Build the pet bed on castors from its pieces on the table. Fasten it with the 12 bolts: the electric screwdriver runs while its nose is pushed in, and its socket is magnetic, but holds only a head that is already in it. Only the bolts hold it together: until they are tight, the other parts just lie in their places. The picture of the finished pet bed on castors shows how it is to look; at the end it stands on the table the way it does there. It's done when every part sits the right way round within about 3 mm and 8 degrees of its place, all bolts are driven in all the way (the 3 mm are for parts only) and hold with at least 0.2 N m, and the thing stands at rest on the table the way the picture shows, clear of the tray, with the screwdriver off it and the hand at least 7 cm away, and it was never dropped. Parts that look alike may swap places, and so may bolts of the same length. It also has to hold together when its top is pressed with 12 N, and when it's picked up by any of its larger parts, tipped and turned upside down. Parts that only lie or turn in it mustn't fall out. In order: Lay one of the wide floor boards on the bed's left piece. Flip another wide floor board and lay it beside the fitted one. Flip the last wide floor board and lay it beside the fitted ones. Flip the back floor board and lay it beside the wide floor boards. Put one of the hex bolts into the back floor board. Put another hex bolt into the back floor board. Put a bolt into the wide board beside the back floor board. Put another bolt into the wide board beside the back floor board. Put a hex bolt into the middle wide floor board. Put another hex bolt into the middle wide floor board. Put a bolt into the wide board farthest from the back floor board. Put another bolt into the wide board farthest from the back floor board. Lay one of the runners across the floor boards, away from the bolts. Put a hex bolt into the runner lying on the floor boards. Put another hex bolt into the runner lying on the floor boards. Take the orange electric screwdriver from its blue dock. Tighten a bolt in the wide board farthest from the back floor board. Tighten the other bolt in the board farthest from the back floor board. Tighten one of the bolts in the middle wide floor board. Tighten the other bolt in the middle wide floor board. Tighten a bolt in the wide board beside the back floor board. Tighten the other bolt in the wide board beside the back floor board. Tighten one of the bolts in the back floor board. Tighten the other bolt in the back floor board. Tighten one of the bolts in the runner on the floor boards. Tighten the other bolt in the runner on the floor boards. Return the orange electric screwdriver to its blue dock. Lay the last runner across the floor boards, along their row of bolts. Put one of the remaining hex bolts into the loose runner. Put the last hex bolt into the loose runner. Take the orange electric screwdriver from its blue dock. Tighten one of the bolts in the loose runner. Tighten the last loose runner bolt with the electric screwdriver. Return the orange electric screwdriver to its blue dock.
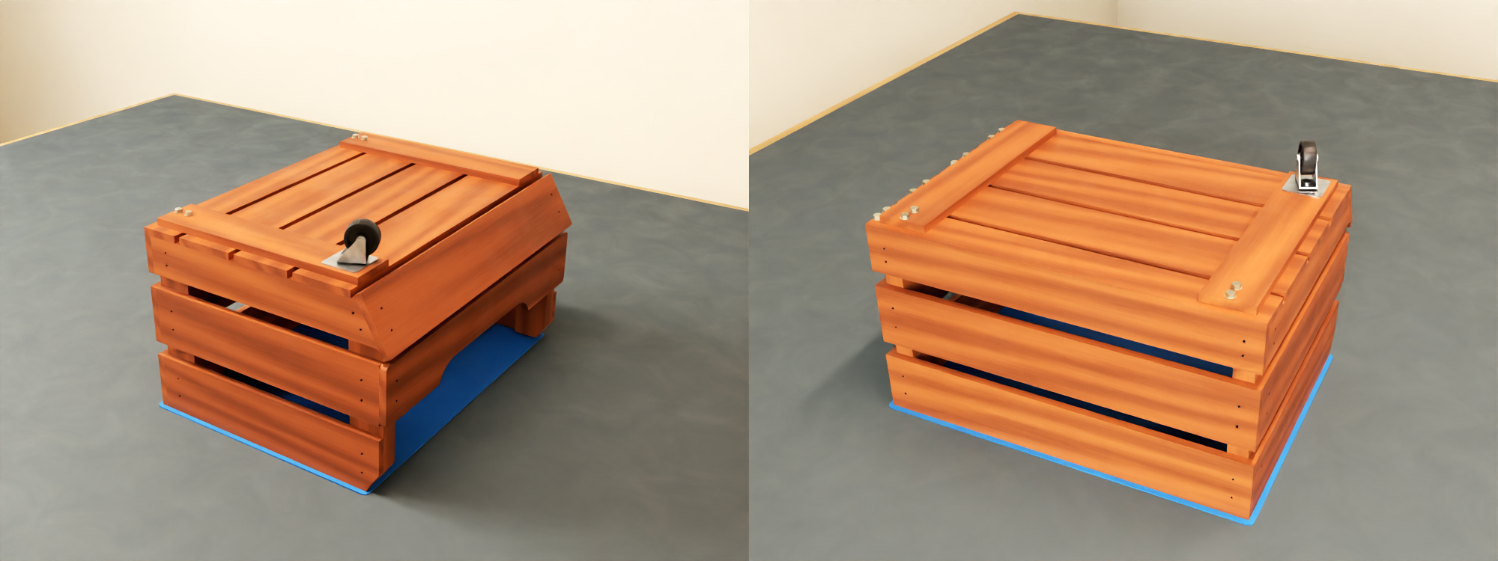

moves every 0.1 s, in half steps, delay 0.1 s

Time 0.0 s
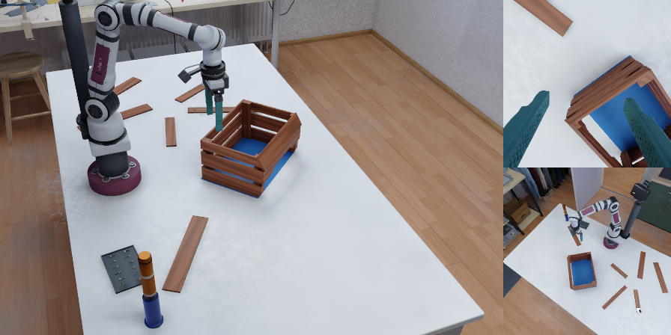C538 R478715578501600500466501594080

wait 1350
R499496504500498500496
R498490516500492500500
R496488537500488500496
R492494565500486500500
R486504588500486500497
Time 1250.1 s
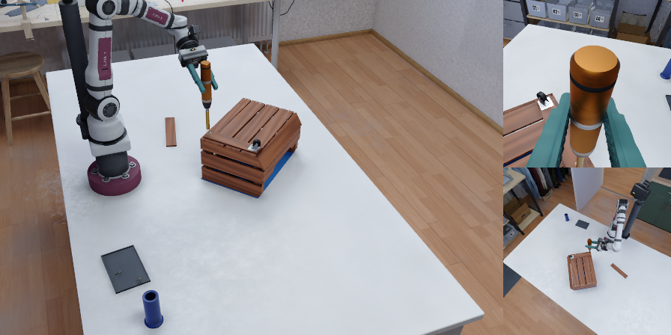C538 R474705605543547423413500451031

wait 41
R497500500
R497504500
R497506500
R498506499
hold
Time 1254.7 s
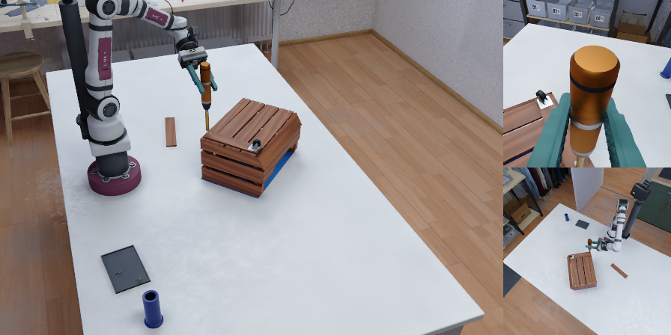C538 R473706605543547423413500451031

R500500500
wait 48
R500502500
R500504500
R500506500
R499508502
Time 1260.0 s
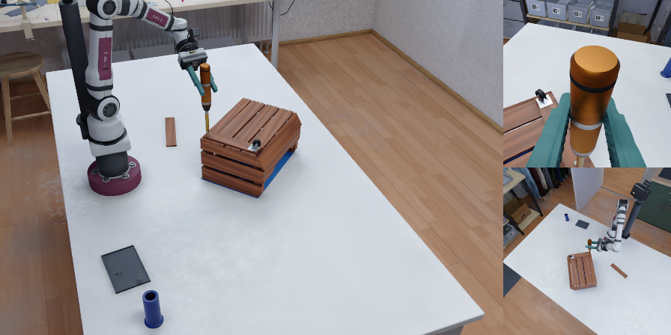C538 R473707605543547423413500451031

R499508502
R500508500
hold
R500504500
hold
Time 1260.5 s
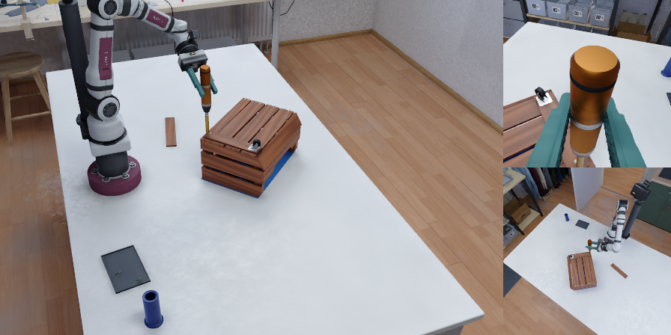C538 R473708605543547423413500451031

R500504500
R500506500
hold
hold
hold
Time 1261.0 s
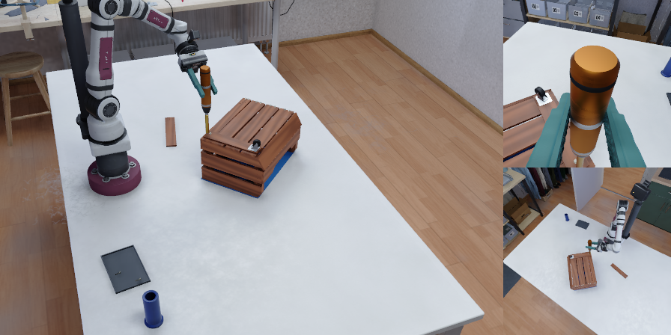C538 R473709605543547423413500451031

R498504499
hold
R500506500
hold
hold
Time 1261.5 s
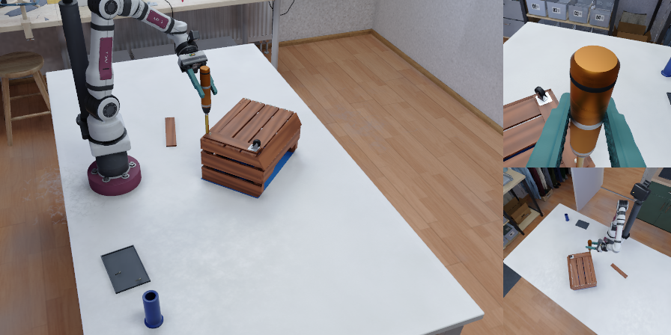C538 R473709605543547423413500451031

hold
hold
R500506500
hold
hold
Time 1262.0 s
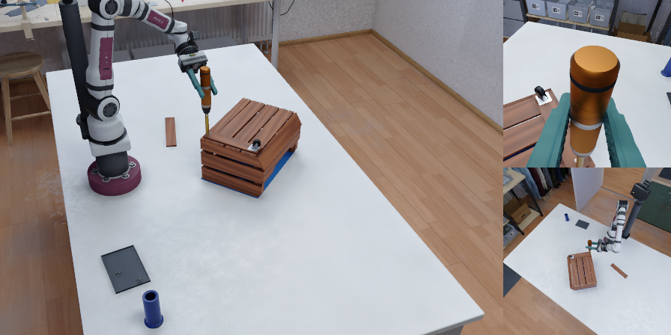C538 R473709605543547423413500451031

hold
R500504497
hold
R500506500
R500506500
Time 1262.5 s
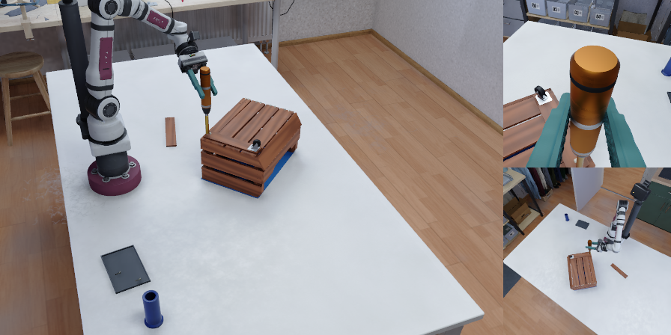C538 R473709605543547423413500451031

hold
hold
hold
hold
hold
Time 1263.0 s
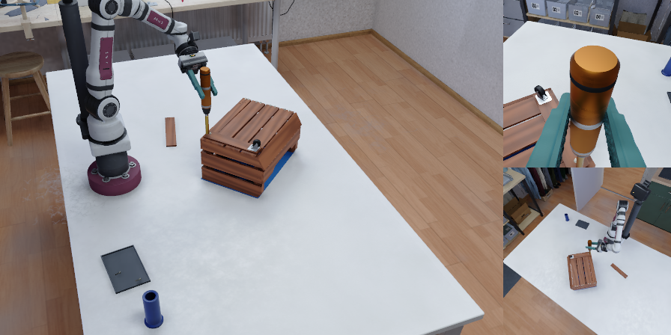C538 R473710605543547423413500451031

hold
R500506500
hold
hold
hold
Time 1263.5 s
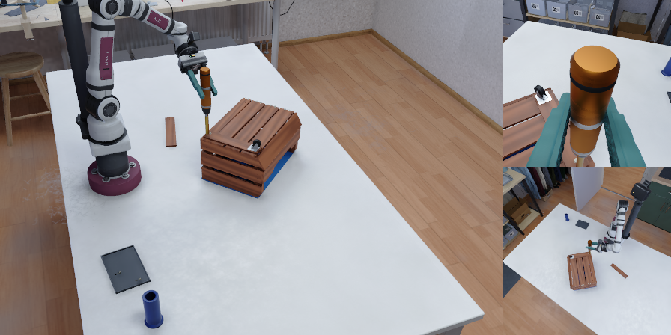C538 R473710605543547423413500451031

hold
hold
R500506500
hold
hold
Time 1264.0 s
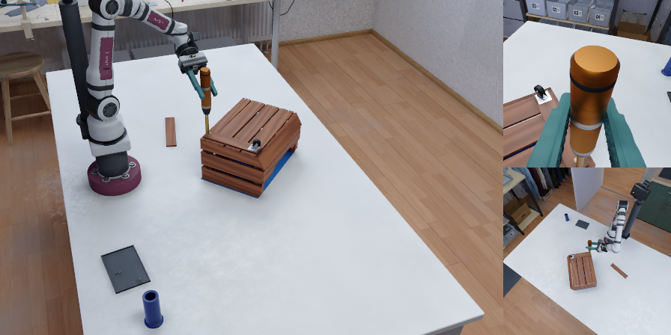C538 R473710605543547423413500451031

hold
hold
hold
hold
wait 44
R500498497
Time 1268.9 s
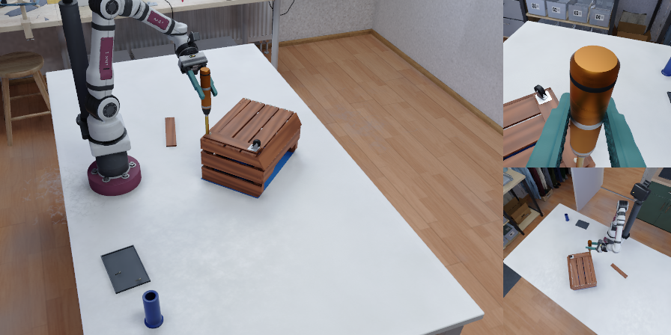C538 R473710605543547423413500451031

R498486496
R500478497
R504472498
R511476496
R515486494
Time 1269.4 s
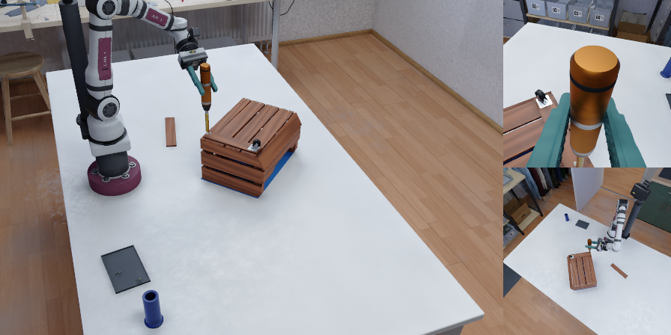C538 R474706605543547423413500451031

R512496494
hold
hold
hold
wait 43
R500502503
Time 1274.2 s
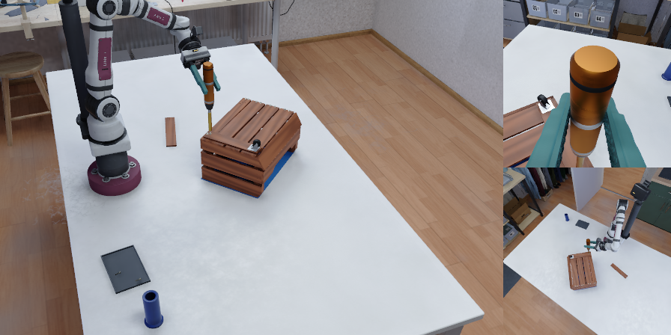C538 R476705604543547423413500451031

R500504503
R500506503
R500504500
R500502500
hold
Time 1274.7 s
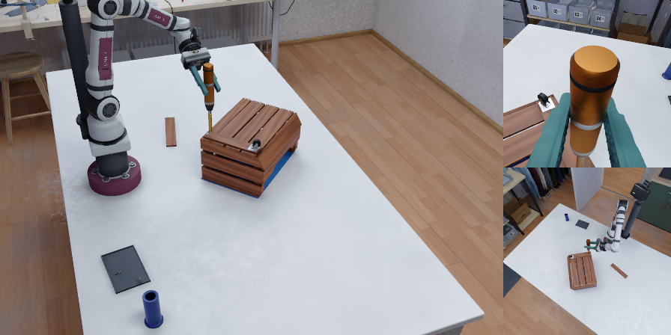C538 R476706604543547423413500451031

hold
hold
hold
hold
hold
hold
hold
hold
hold
hold
hold
hold
hold
hold
hold
hold
hold
hold
hold
hold
hold
hold
hold
hold
hold
hold
hold
hold
hold
hold
hold
hold
hold
hold
hold
hold
hold
hold
hold
hold
hold
hold
hold
hold
hold
hold
hold
hold
hold
R498500499
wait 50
R499500502
R499502502
R500506500
